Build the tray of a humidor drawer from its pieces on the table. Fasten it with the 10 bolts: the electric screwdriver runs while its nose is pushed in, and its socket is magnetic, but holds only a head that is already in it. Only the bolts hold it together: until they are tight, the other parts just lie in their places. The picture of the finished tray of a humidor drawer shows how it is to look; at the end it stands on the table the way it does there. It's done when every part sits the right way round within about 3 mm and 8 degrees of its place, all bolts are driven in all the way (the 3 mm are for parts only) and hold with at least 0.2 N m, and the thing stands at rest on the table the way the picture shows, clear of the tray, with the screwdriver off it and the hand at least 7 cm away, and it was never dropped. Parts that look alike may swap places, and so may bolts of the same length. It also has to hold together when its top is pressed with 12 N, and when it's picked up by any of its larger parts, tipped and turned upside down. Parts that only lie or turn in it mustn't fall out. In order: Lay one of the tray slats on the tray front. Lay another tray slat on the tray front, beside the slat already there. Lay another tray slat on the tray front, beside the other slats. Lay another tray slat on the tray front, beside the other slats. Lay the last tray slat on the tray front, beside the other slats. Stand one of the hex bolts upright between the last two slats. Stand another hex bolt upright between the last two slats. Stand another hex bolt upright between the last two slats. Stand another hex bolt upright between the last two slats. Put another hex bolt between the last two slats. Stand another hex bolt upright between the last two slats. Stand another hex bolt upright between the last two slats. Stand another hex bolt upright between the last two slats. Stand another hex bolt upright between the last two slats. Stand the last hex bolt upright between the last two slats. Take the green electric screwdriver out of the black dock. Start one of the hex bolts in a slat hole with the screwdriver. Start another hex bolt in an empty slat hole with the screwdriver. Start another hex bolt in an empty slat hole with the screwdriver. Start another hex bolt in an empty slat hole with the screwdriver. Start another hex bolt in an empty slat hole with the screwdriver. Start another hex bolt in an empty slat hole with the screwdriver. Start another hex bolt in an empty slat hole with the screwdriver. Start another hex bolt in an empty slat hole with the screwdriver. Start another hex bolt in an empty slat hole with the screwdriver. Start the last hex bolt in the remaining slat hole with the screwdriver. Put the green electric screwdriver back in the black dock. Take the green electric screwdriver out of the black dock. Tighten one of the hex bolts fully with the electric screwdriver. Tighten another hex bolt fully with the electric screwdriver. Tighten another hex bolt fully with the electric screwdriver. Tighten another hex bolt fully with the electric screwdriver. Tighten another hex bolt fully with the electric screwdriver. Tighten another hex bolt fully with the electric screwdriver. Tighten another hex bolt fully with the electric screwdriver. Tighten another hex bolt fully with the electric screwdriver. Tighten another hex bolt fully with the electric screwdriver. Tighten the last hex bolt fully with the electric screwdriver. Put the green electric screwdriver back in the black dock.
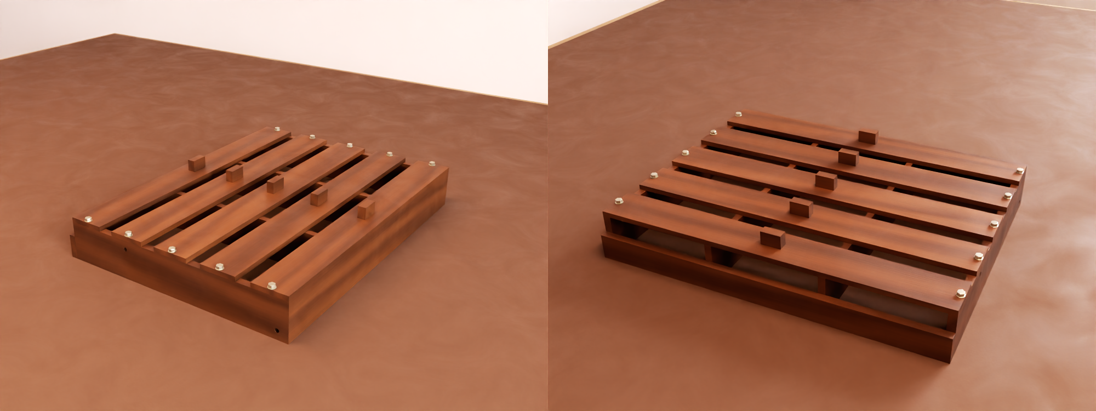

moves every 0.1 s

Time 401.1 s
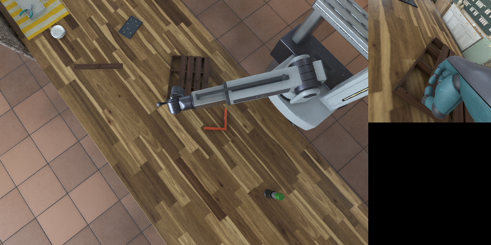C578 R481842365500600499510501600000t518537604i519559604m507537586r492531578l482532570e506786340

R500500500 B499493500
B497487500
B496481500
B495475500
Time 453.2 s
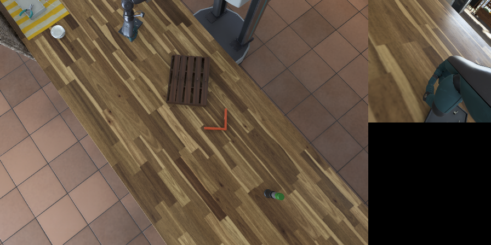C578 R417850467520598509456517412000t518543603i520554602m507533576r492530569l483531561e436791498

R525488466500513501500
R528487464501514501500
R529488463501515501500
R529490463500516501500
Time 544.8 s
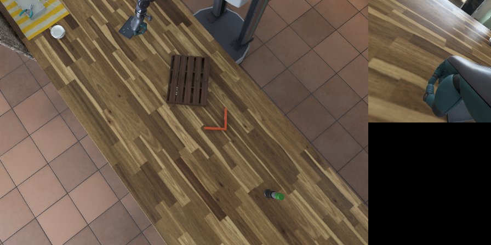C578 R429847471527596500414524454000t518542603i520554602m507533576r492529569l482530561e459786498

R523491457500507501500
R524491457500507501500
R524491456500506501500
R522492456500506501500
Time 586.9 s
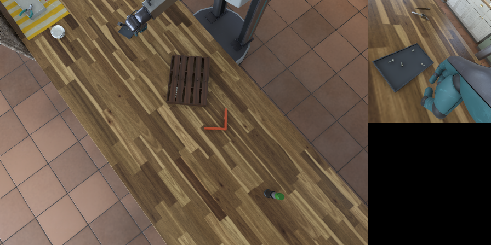C578 R418846475482598487528518594000t518535604i518561604m507536587r491531578l482532570e443787467

R466509525501526502500
R471511521501522501500
R478513516501516501500
R487514509501509501500
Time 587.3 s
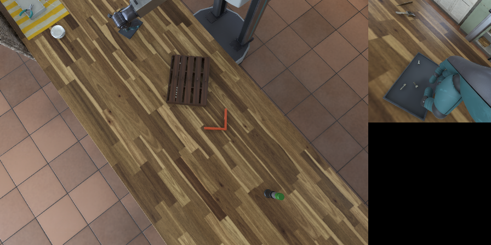C578 R406850484477597495557517581000t518535604i518561604m507536587r491531578l482532570e425791473

R495512503
R499507500
hold
hold
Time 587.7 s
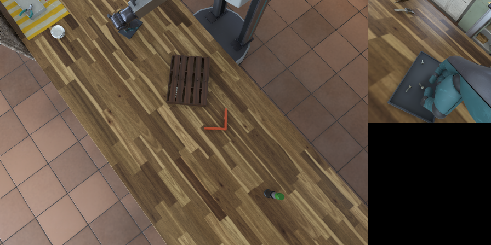C578 R405854485477597496559517579000t518535604i518561604m507536587r491531578l482532570e424794473

R500500500
hold
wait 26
R497501502499502500500
R494502503499504500500
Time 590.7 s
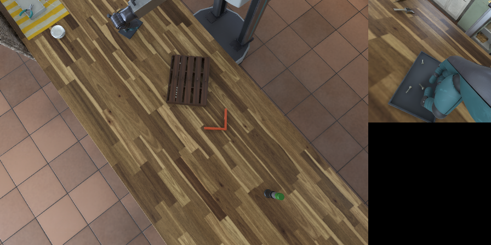C578 R404854485477597496560518578000t518535604i518561604m507536587r491531578l482532570e423794474

R492504504500505500500
R492505505500505500500
R494506504500504500500
R497506502
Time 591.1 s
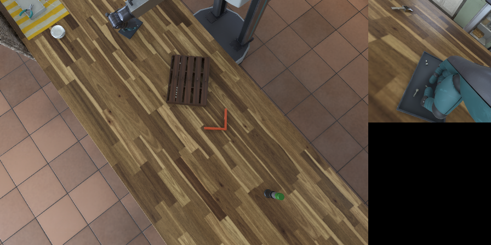C578 R401856487476597497565518574000t518535604i518561604m507536587r491531578l482532570e419796476

R499505500500501500500
hold
hold
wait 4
R499501500
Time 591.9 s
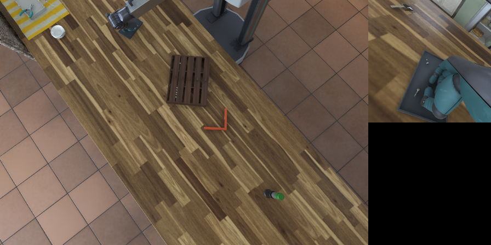C578 R401857487476597497566518573000t518535604i518561604m507536587r491531578l482532570e419797476

R499502500
R499503500
R500503500
R500503500t500501500i500500501
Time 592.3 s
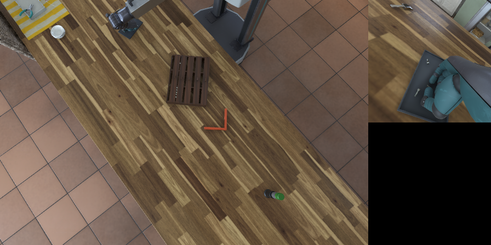C578 R401858487476597497566518573000t518535604i519560603m507536587r491531578l482532570e419798476

hold
Rt500503498i500499500m500500498r500500498l501500499
Rt500505497i500497499m500498496r500499496l501499496
Rt500504498m500498496l502499496
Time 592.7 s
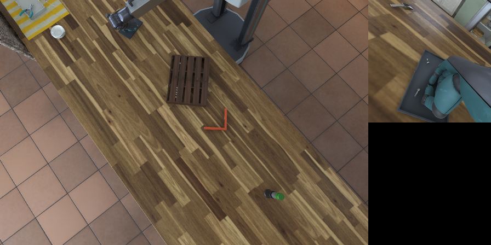C578 R401858487476597497565518573000t518539602i519557602m507535584r492531576l482531568e419798476

R499502500t500503500i500498500m500498496r500499496l502499496
Rt500502500i500499500m500498496r500499496l502500496
Rt500502500i500499500m500498496r500499496l501499496
R499502500t500503499i500498500m500499496r500499496l501499496
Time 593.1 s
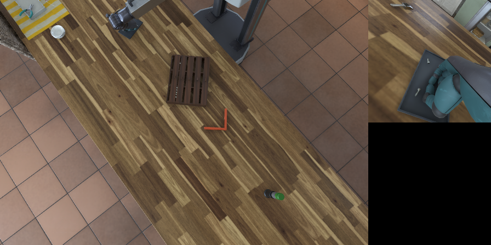C578 R401858487476597497565518573000t518542602i520555601m507533579r492530572l484530563e419798476

Rm500499496r500499496l500500497
R500502500t500502501m500499496r500499496
Rm500500497r500499496
Ri500499500r500500497
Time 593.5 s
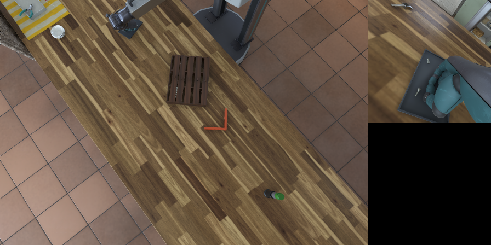C578 R401858487476597497565518573000t518542602i520554601m507532575r492528568l483530560e419799476

R499503500m500501499
Rt500502500
Rr500501498
Ri500499500
hold
R500503500
R500502500
